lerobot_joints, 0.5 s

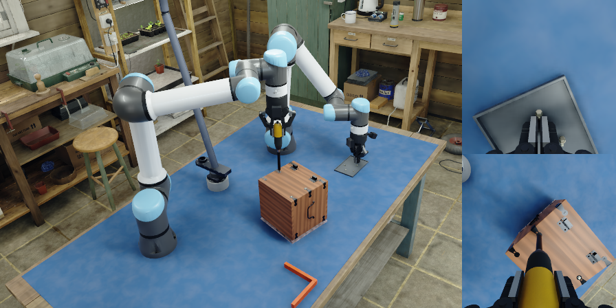R joints 41 2 82 83 90 97, 346 11 390, -1 -1 -100, 82 57 -1, 29. L joints -31 4 140 145 90 -148, 438 492 28, 0 0 -100, 89 -45 0, 2. Camera 1166 -1089 1183, -59 60 -54, 75 65 -10
{"right_j1.pos": 41.5, "right_j2.pos": 1.5, "right_j3.pos": 82.2, "right_j4.pos": 83.4, "right_j5.pos": 90.2, "right_j6.pos": 97.0, "right_grip.pos": 34, "left_j1.pos": -31.1, "left_j2.pos": 4.4, "left_j3.pos": 140.1, "left_j4.pos": 144.9, "left_j5.pos": 90.0, "left_j6.pos": -148.0, "left_grip.pos": 2}

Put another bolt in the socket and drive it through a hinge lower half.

{"right_j1.pos": 41.5, "right_j2.pos": 1.5, "right_j3.pos": 82.4, "right_j4.pos": 83.6, "right_j5.pos": 90.2, "right_j6.pos": 97.1, "right_grip.pos": 23, "left_j1.pos": -31.1, "left_j2.pos": 4.6, "left_j3.pos": 140.1, "left_j4.pos": 144.9, "left_j5.pos": 89.9, "left_j6.pos": -148.0, "left_grip.pos": 0}
